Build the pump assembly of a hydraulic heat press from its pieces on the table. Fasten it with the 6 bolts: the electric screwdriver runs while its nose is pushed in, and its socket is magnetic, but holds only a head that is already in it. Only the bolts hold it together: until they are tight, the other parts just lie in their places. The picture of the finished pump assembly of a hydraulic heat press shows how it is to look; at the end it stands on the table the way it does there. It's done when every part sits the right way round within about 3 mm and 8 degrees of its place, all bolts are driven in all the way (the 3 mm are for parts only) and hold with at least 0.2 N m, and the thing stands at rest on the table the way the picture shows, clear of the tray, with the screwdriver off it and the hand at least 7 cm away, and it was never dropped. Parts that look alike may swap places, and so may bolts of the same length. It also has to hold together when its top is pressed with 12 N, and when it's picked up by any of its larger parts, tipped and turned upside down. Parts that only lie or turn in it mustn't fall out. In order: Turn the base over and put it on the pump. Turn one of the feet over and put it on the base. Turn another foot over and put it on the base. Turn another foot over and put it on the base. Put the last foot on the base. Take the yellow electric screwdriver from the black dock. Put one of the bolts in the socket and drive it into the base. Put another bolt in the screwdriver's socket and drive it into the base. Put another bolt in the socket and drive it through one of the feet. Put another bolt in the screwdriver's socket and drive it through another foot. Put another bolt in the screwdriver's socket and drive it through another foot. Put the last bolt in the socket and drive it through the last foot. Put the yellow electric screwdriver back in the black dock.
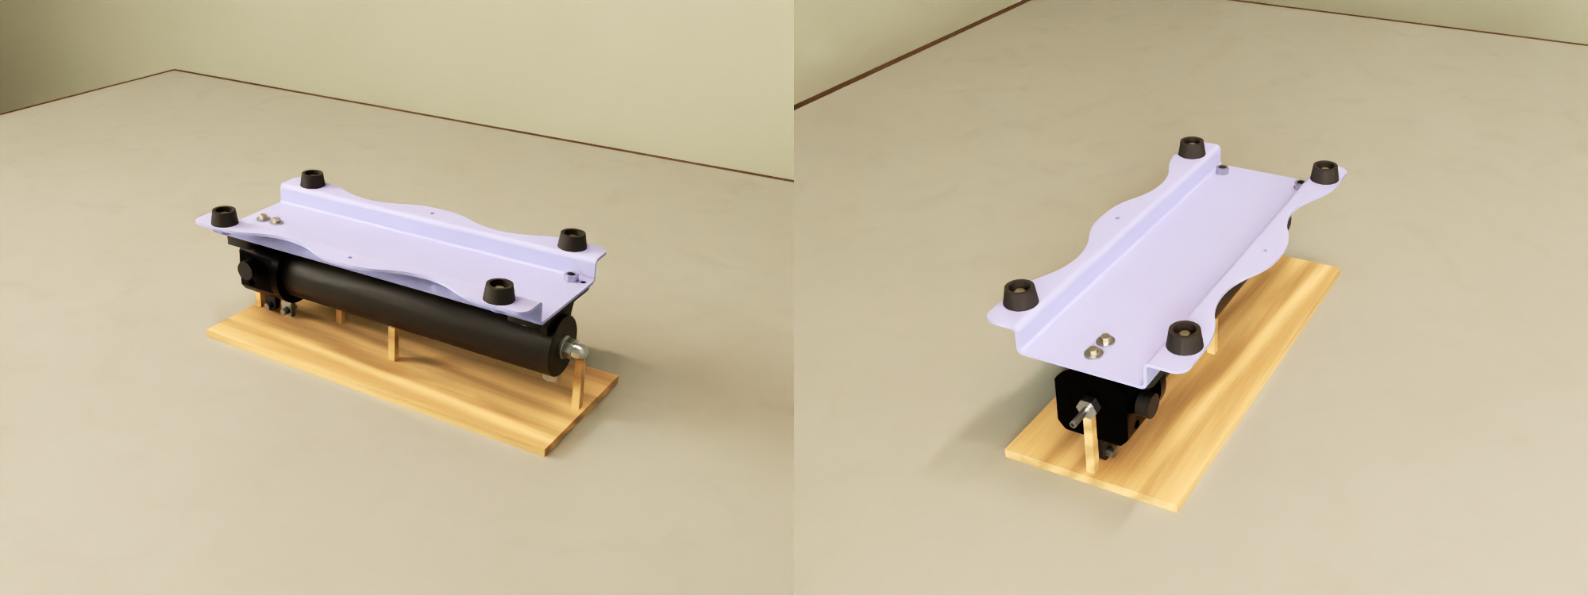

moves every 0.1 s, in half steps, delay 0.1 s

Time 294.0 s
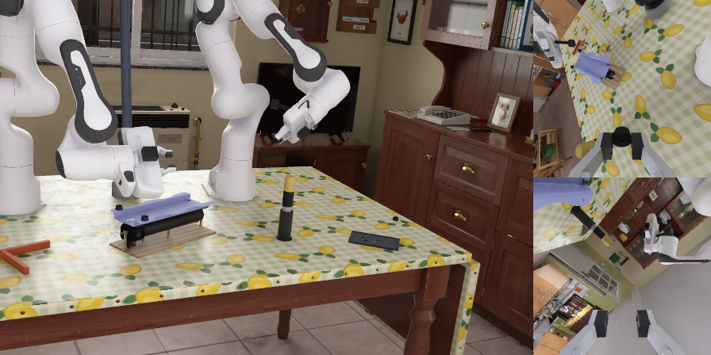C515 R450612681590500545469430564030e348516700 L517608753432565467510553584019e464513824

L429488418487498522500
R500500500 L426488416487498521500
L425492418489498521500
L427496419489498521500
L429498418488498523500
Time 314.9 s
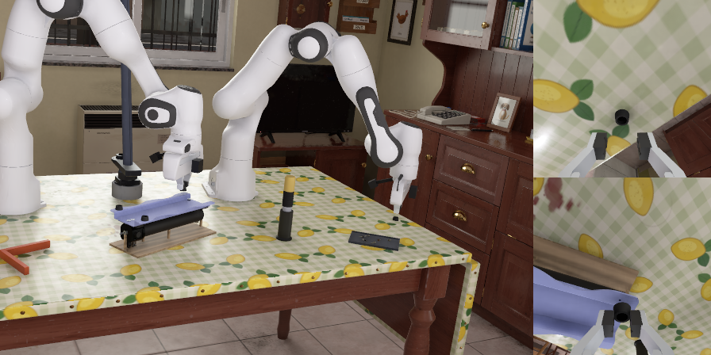C515 R453644721500600499531501595017e363517725 L625665780500600500532500595032e542533785

R496510496
R497510496
R500508500
R500506500
R500504500
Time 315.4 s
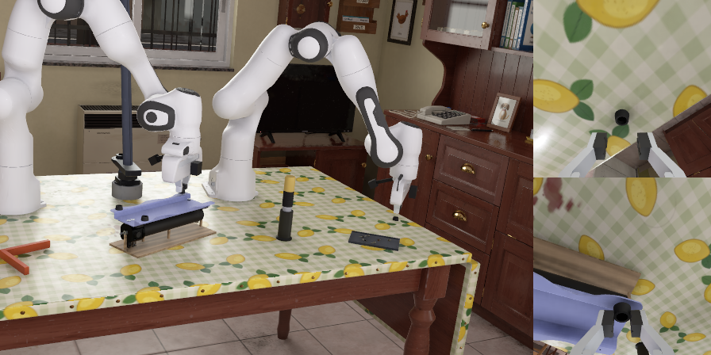C515 R452646720500600499531501595017e364517725 L625665780500600500532500595032e542533785

R500504500
hold
R500502500
hold
hold
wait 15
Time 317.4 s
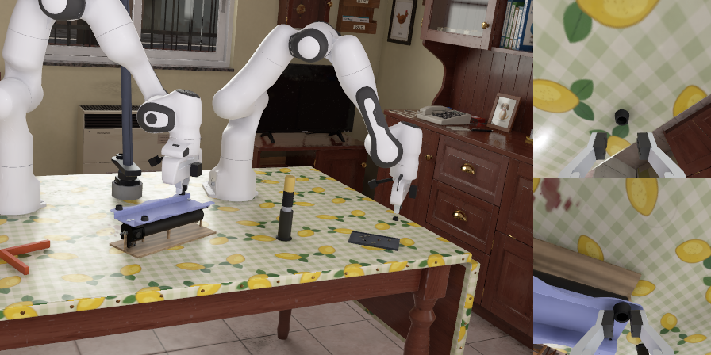C515 R452647720500600499531501595017e365518725 L625665780500600500532500595032e542533785

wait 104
L498502499
L497512501
L496524500
L497528501
L499524497
L500520500
